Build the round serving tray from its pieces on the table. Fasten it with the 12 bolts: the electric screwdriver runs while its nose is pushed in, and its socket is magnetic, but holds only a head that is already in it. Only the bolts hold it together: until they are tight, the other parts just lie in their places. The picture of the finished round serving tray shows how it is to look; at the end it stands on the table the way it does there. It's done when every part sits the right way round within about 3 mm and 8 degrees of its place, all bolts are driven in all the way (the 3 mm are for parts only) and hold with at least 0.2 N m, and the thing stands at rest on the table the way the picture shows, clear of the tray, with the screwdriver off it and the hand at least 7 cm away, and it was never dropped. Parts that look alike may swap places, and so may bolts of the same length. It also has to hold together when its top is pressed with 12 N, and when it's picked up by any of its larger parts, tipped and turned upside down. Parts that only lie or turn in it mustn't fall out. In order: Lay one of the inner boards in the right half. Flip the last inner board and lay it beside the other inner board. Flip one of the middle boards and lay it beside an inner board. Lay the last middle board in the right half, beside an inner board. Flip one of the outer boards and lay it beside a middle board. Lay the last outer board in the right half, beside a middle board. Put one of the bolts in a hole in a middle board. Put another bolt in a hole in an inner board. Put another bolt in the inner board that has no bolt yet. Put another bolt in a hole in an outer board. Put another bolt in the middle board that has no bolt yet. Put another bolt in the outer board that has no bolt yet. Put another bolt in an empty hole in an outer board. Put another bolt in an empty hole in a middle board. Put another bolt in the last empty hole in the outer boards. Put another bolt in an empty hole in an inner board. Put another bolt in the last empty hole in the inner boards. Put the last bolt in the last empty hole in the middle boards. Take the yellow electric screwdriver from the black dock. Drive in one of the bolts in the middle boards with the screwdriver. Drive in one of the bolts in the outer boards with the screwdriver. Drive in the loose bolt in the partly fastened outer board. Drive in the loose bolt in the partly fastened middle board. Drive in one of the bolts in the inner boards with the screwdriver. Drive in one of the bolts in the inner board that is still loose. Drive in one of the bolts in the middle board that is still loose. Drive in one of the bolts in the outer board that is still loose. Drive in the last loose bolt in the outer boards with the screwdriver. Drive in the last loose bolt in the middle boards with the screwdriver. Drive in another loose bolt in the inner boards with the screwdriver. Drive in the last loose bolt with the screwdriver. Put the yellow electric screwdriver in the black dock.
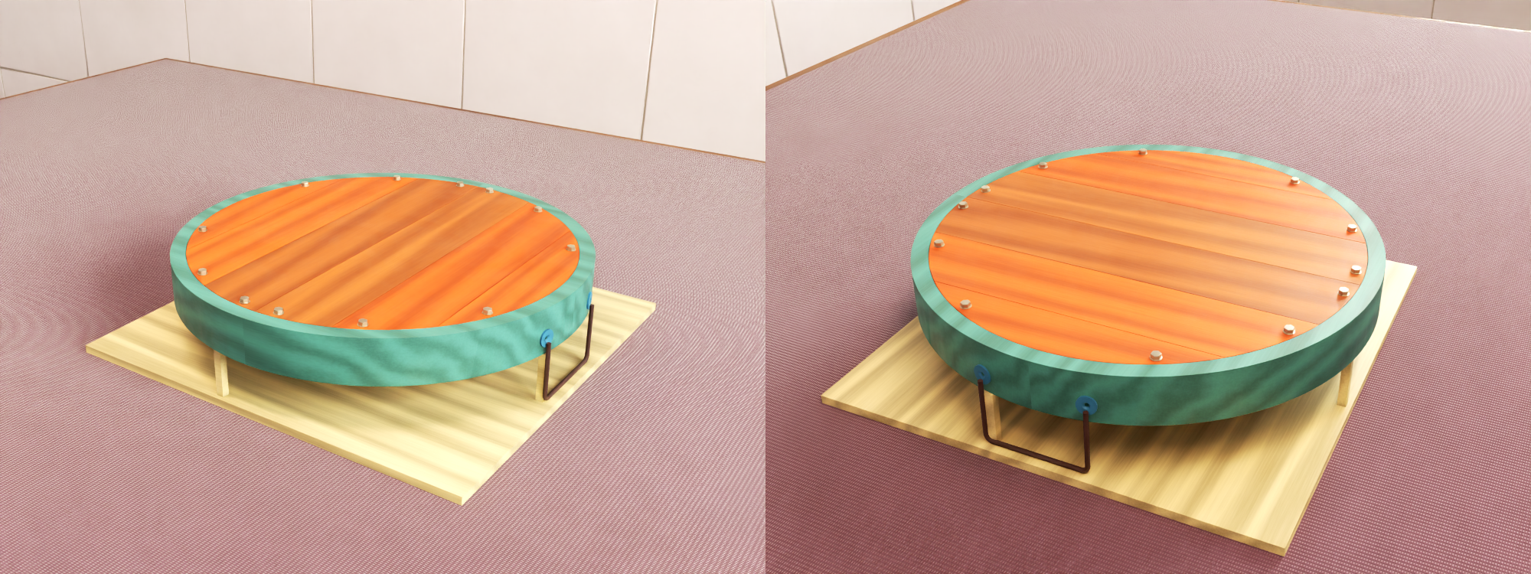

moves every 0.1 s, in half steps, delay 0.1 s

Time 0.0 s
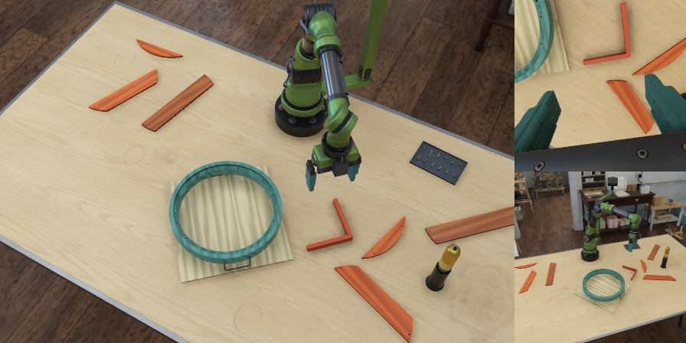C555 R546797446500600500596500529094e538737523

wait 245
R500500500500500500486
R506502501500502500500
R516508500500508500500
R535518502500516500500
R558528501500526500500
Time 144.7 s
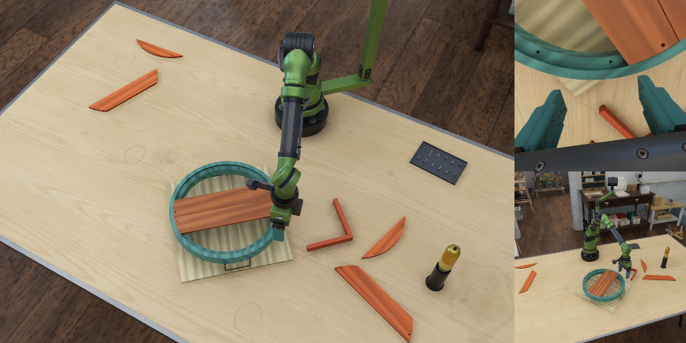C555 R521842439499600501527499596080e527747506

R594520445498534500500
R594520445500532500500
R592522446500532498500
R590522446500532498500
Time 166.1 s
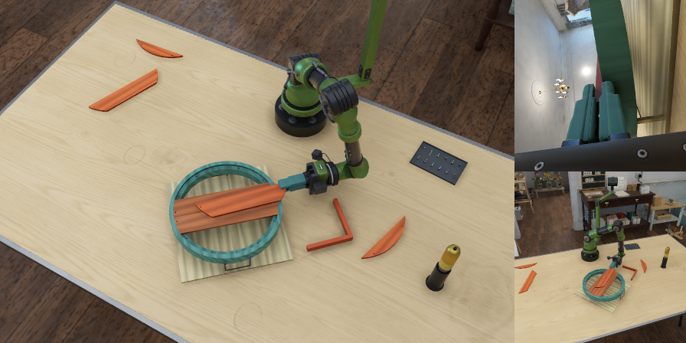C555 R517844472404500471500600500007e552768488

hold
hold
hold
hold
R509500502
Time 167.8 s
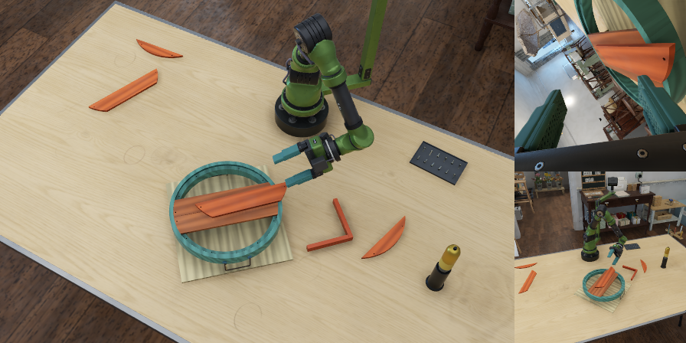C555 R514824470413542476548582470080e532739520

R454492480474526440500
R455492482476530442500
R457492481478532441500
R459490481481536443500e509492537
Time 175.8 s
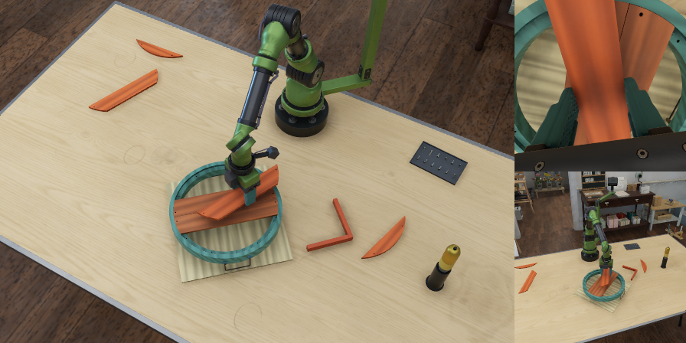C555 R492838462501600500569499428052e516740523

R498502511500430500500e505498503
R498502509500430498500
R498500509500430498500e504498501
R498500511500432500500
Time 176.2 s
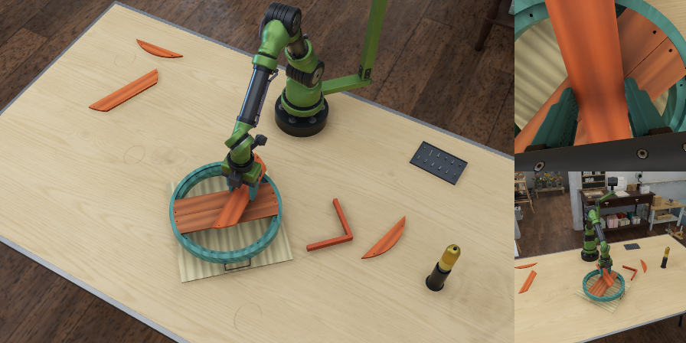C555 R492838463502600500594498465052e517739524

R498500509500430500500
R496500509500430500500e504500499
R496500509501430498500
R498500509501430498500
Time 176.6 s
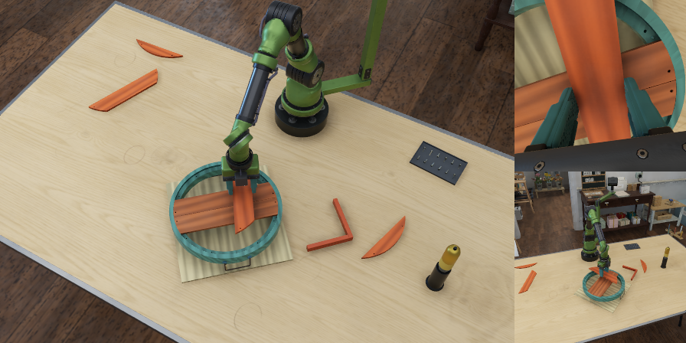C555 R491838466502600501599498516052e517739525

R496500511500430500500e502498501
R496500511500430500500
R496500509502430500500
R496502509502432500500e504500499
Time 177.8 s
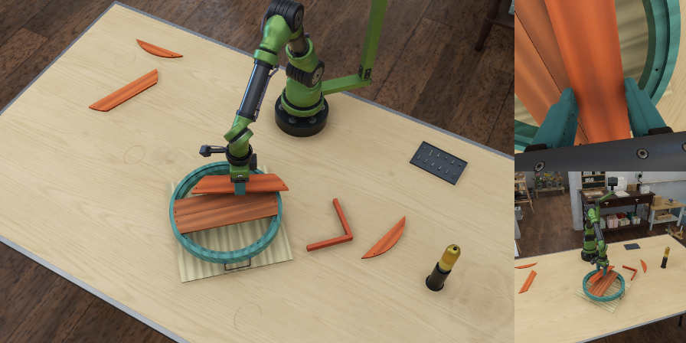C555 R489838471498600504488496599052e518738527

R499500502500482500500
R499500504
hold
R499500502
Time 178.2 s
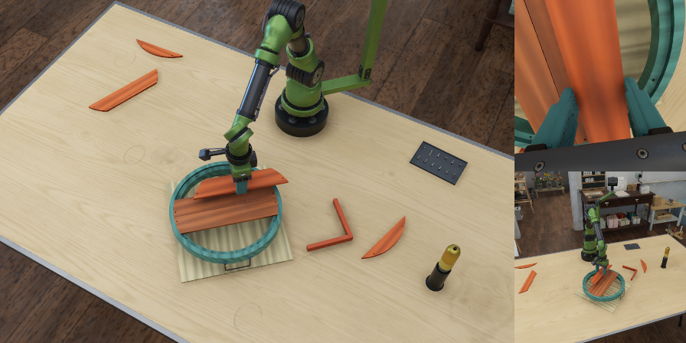C555 R489838471498600504477496597052e519738527

hold
hold
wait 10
R490502502
R477504507
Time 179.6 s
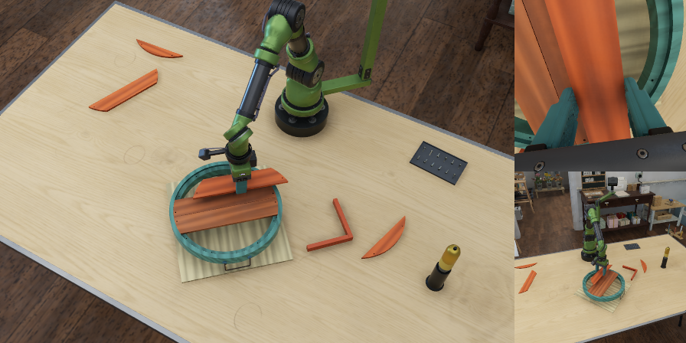C555 R488838472498600504477496597052e519738527

R462506511
R451508511
R449510512e489508486
R453512511
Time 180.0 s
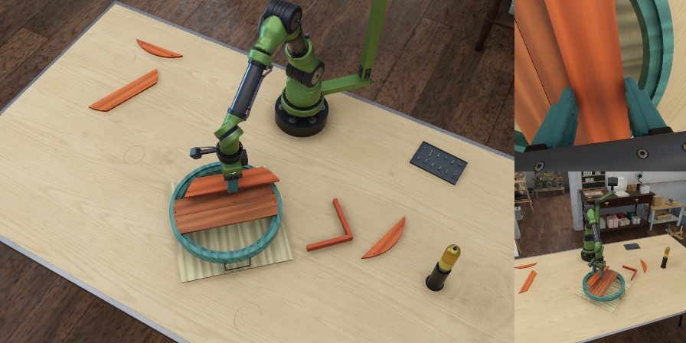C555 R481840473498600504477496597052e516739526

R469514507
R485516506
R498514500
R501508498
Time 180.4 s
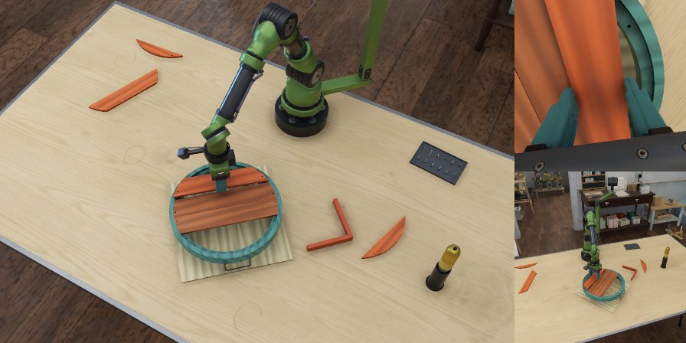C555 R474843475498600504477496597052e513741523

R503504497
R505502497
R506502499500498500500
hold
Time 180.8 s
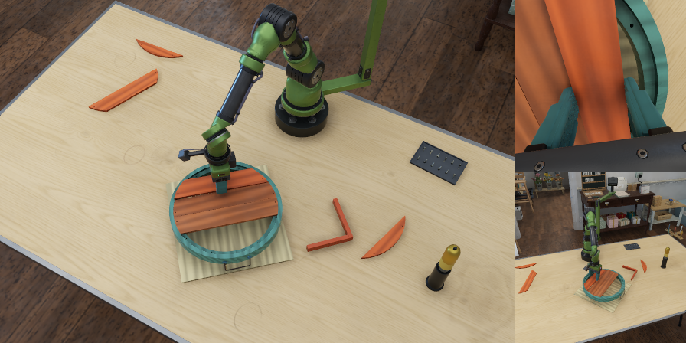C555 R475844475498600504477495597052e513741523

R502500501498500499500
R502502501495500497500
R502502501495500495500
R500502502495500497500
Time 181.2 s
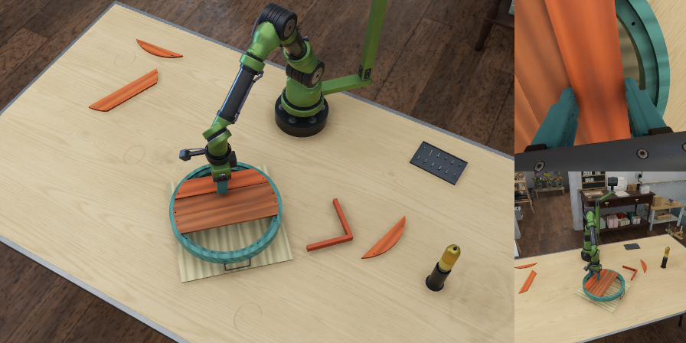C555 R475844475498600502476498597052e513740524

hold
R500500500500500498500e505500495
hold
hold
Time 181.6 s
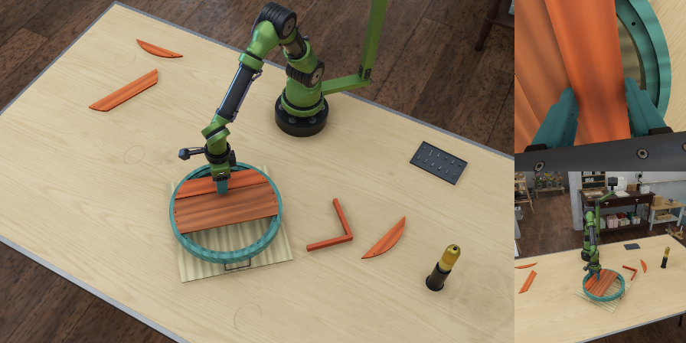C555 R475845475500600500477500597052e513740524

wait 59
R500500500500500500515
hold
hold
hold
hold
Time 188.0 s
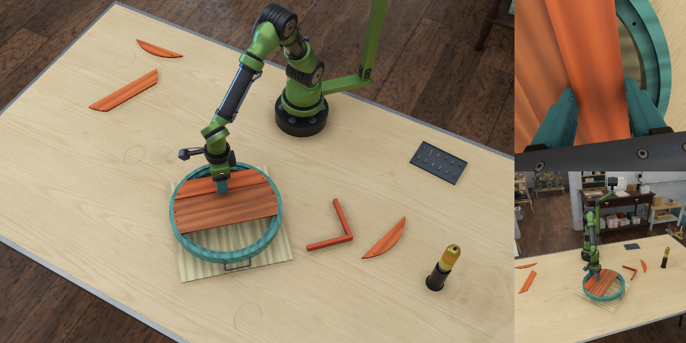C555 R475845475500600500477500597065e514740524

hold
R500496500
R500484500
R500466500500500500513
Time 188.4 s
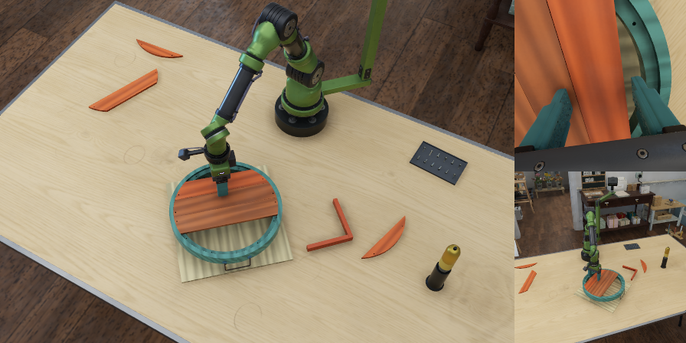C555 R475844475500600500477500597067e514740524

R500442502
R500432502
R500442500
R500464498
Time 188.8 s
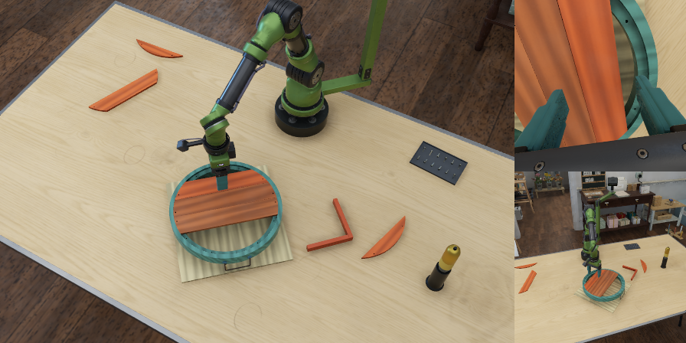C555 R475834475500600500477500597080e517738528

R500484500
R500496500
R500500500
hold
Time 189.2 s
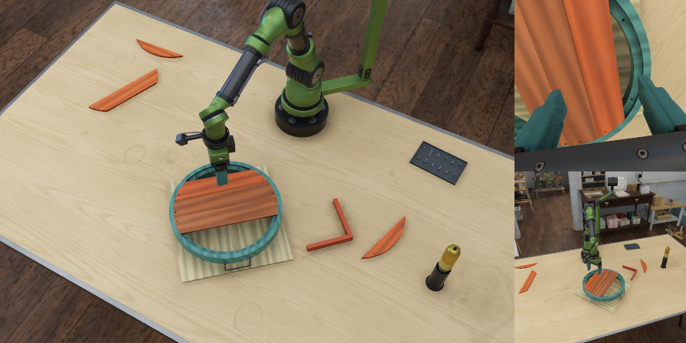C555 R475829475500600500477500597080e518737530

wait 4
R498496500500502502500
R495492503501506504500
R489488505499510506500
R485482508499516506500
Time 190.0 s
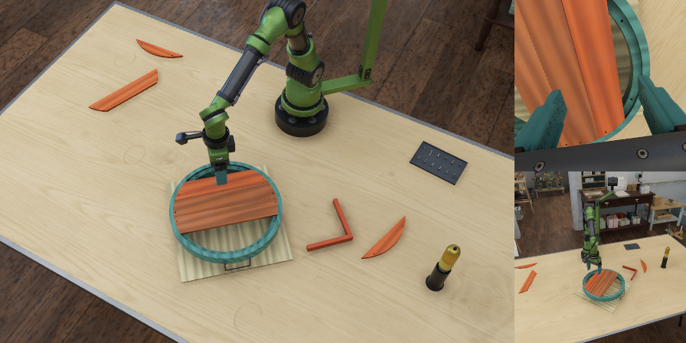C555 R475828475499600500479499598080e519737530

R481476508498520509500e516494507
R478470511496524511500
R475466514496528511500
R472460519495532514500e522494513
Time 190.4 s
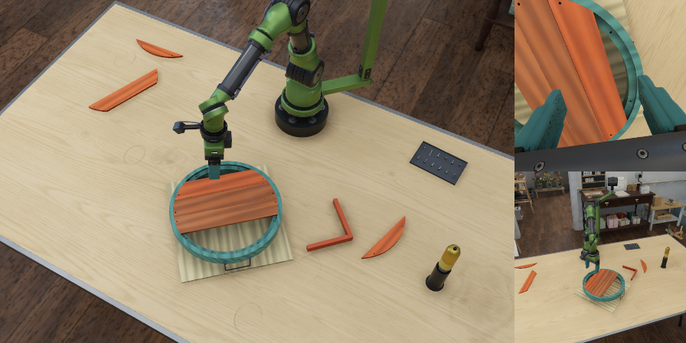C555 R471823477492600499493500600080e522736532

R470454519493536514500
R471450523491540512500
R466446529489544513500e520492526
R467444532486548511500
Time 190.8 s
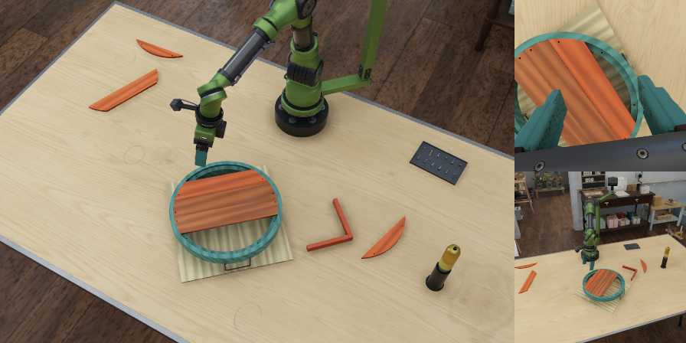C555 R465814481483598497519506598080e526734537

R467444534484550510500
R464446541481552508500
R465448545479554507500
R464454549478556503500
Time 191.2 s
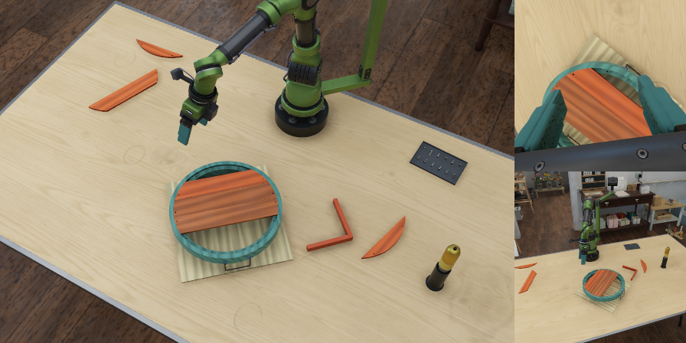C555 R457802489474596494552520583080e529732544

R465462553478558501500e497498542
R464472558477558497500e489500548
R461480562474566494500e480502554
R454490574473572490500e472506556
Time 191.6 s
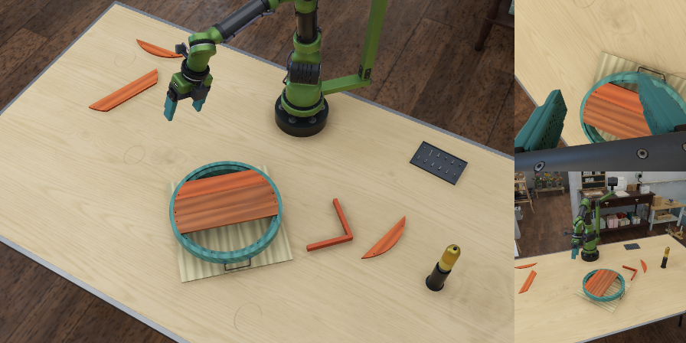C555 R451794498469595490577531556080e530732552

R460506567476564487500e469506544
R465516560482558486500e469508536
R468526555484556483500e464510531
R471536552488554482500e461512528
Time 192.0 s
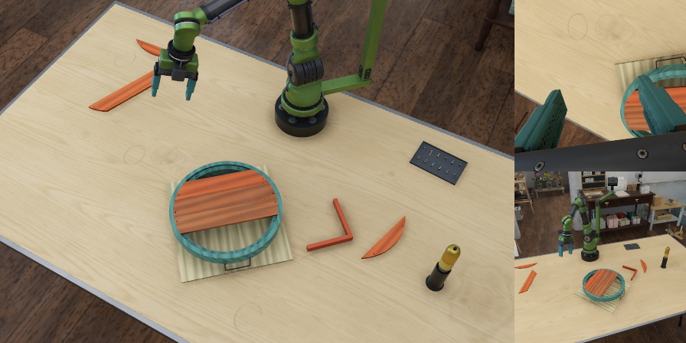C555 R442794513473595487596528507080e523733562

R473544550490552482500
R476548547494550483500
R479552542496548482500
R484554539500544482500e461514507
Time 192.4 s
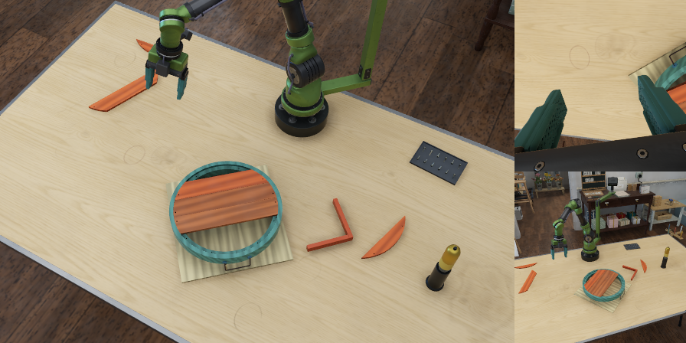C555 R436803523481598489594514468080e515736567

R488554536502540483500
R491550531503536485500e467512499
R492546527503532487500
R495542524506528488500e472510496
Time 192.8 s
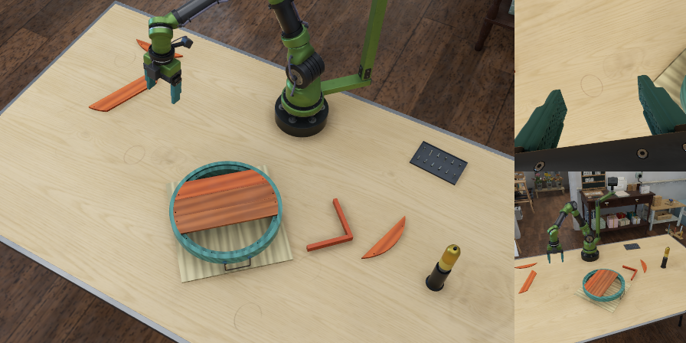C555 R434815531491599494581503441080e506739568

R497538521506524490500
R498530517504518493500
R499524513505514495500e486506495
R500516510503510495500
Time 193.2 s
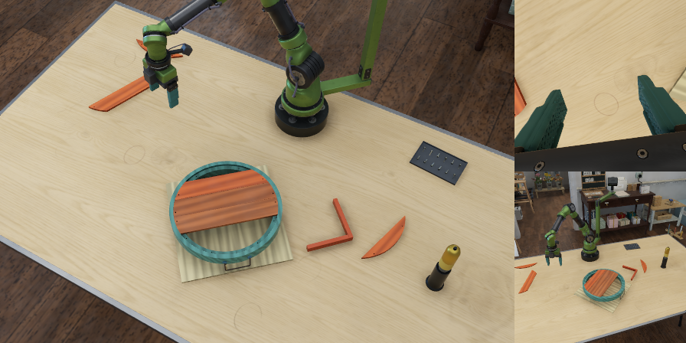C555 R433823536498600499568500427080e500742567

R501508506501506498500
R500504502
R500502500
R500500500500500500500
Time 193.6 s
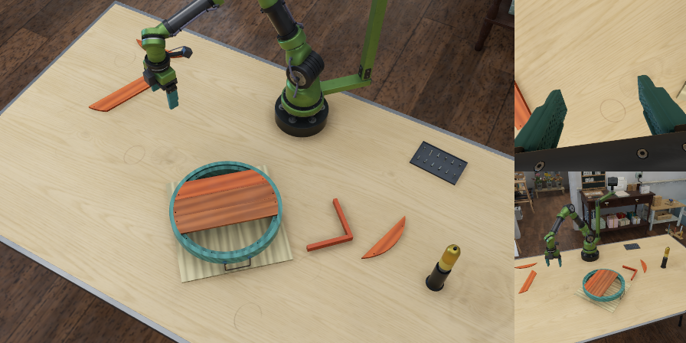C555 R433825537500600500565500424080e500742567

hold
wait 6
R495502503
R486506509
R471512523e472522523
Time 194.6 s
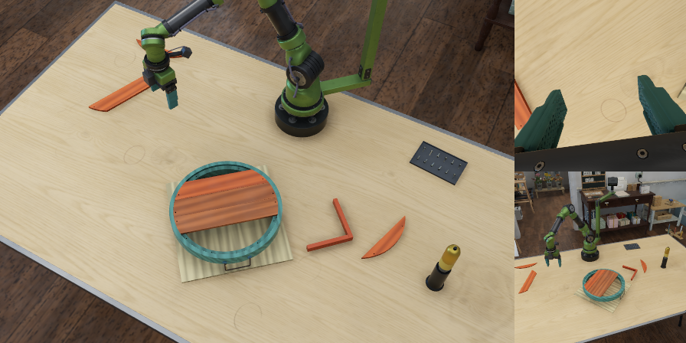C555 R432825537500600500565500424080e499742567

R456520539e460536540
R442526551
R433530555e448554541
R429534558
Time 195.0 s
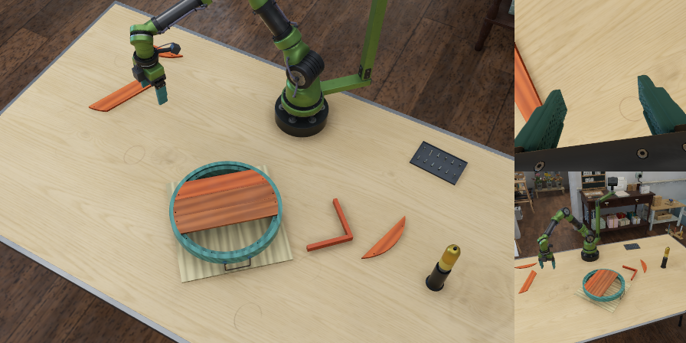C555 R422830546500600500565500424080e492749574

R428534562e449560528
R428532560e450566524
R428530560
R427530558e451574509
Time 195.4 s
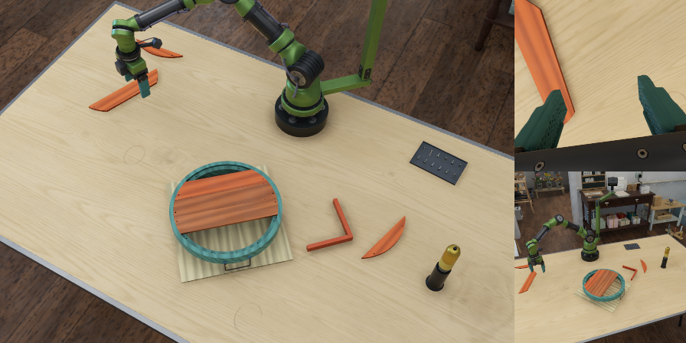C555 R406837559501600500565499424080e480762580

R430530560
R437532554
R448530543
R468528528
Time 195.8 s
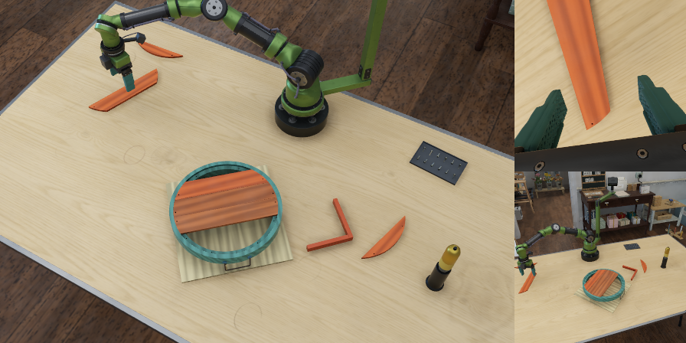C555 R392844570501600500565499424080e470778579

R485526514
R495518503
R498508499
hold
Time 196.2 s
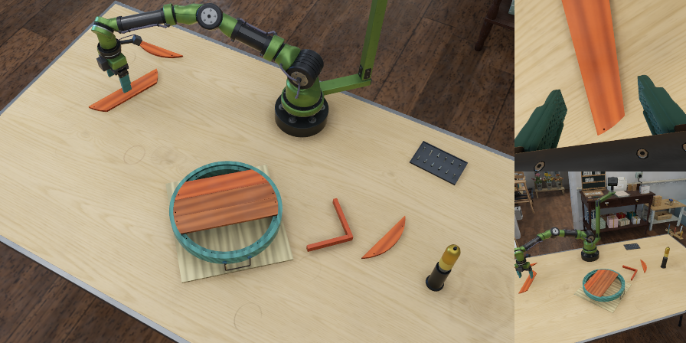C555 R389848573500600500565500424080e466784578

hold
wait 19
R502500501500500500489
R508506506
R515512513
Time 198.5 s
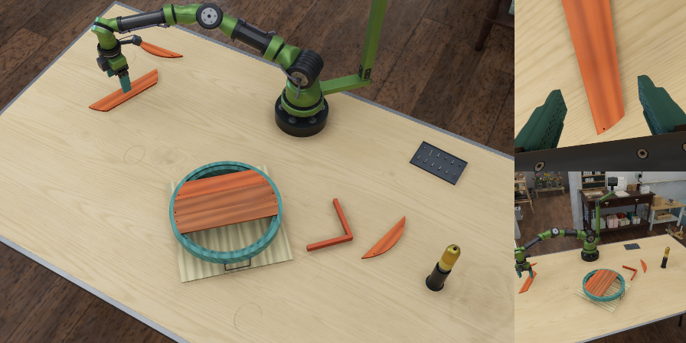C555 R389848573500600500565500424080e467784578

R528524522
R540532532
R546536539
R546536537
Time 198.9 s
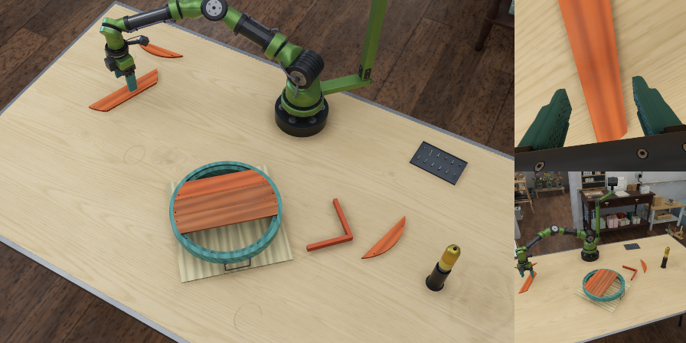C555 R395853578500600500565500424069e471781585

R533534527
R521528518
R510524508
R503520503
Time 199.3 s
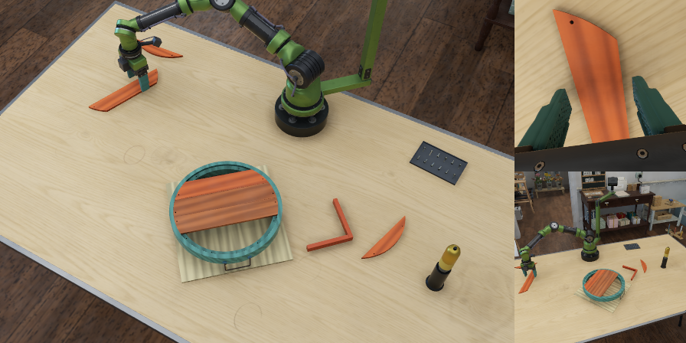C555 R402860584500600500565500424069e476780593

hold
R500502500
hold
R500500500500500500470
hold
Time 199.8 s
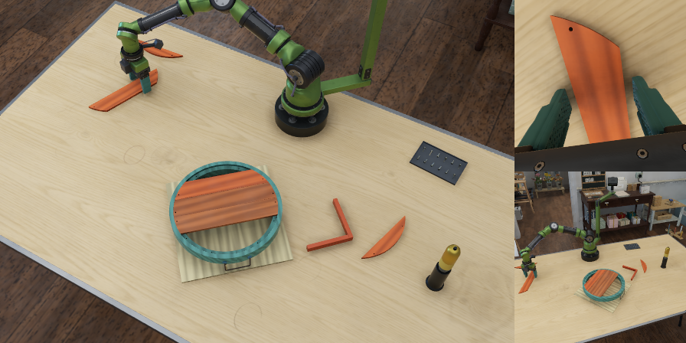C555 R403862584500600500565500424069e476781594

hold
hold
hold
hold
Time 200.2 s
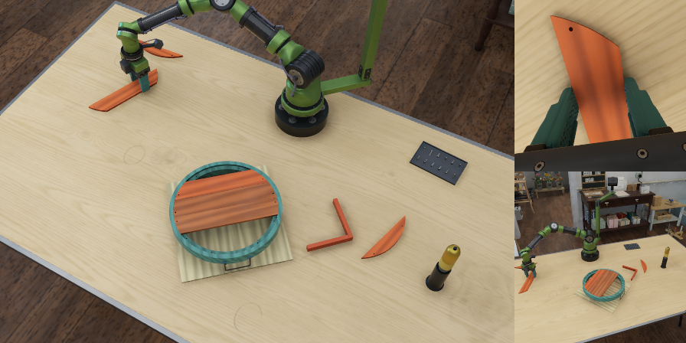C555 R402862584500600500565500424052e476781594

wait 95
R500492500
R500480500
R504466491
R511456479
R525450459
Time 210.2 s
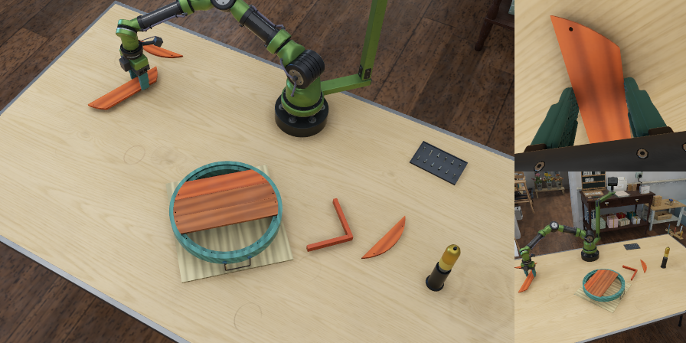C555 R403857583500600500565500424052e477777593

R541448439
R549446427
R552444422
R551444420
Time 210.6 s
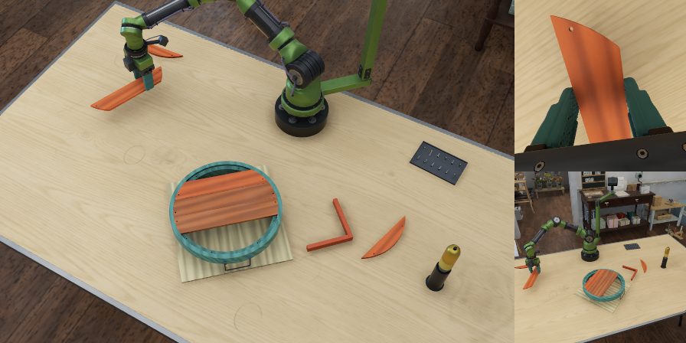C555 R410848572500600500565501424052e482768591

R551446420
R550446423
R550444423
R549446427
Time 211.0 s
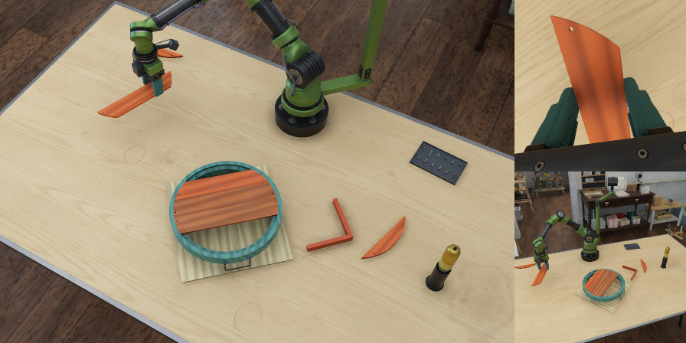C555 R421836555500600500565500424052e489757587

R544448432
R535460447
R522474464
R512488481
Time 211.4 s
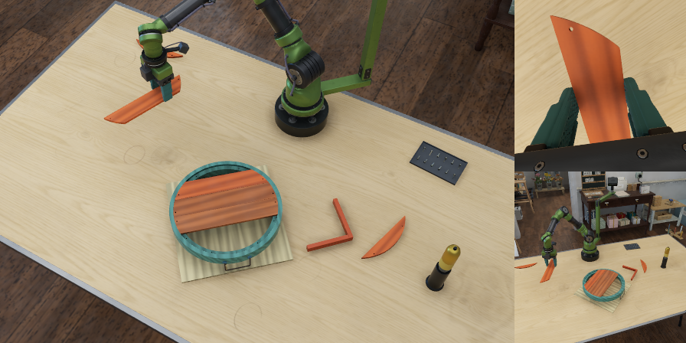C555 R431825541500600500565500424052e495750581

R504496491
hold
hold
hold
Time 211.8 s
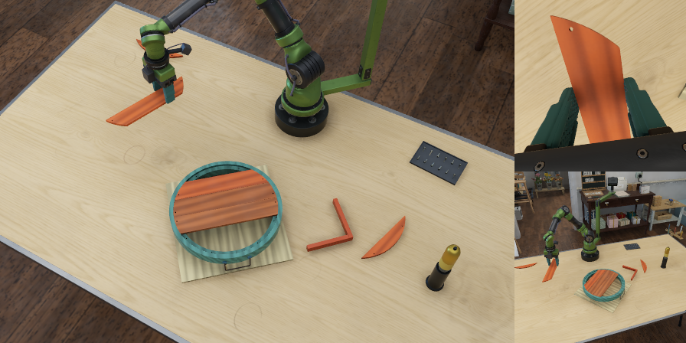C555 R432824539500600500565500424052e495749580

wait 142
R506498499
R518494496500502500500
R538486487500504500500
R563478479500508498500
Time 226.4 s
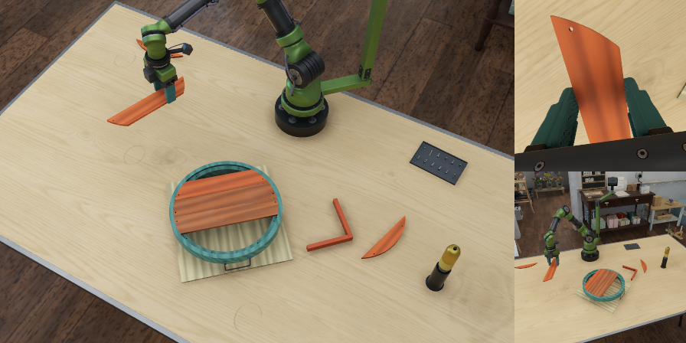C555 R434823538500600500564500424052e497748580

R578472474500510498500
R583470470500510498500
R586474465500510498500e570468484
R586480462500510498500
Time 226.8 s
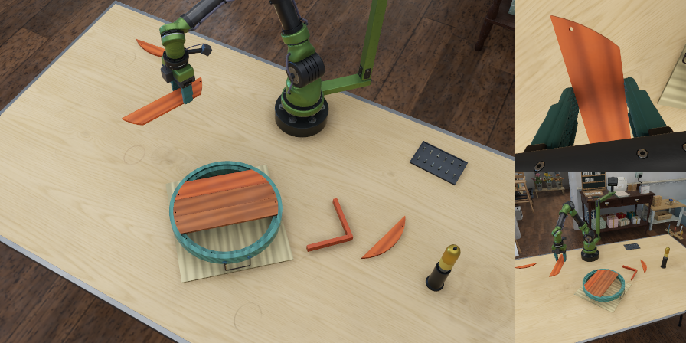C555 R451817532500600500559500419052e513739576

R584484456498510499500
R583488450498512499500
R581492444500512498500e522498505
R576498437500512498500
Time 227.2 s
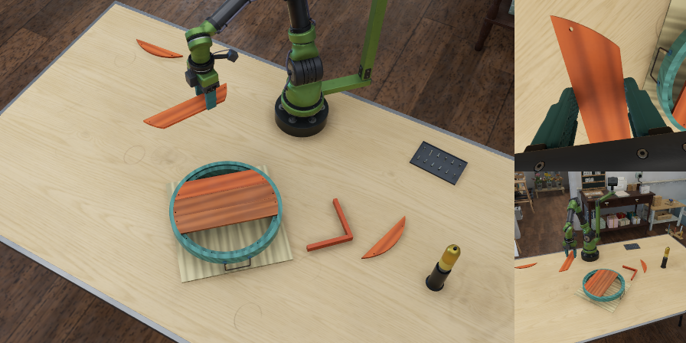C555 R469814523500600499552499414052e522737575

R570502432498510499500
R564506432498512499500
R559510427498512499500
R553516420498512499500
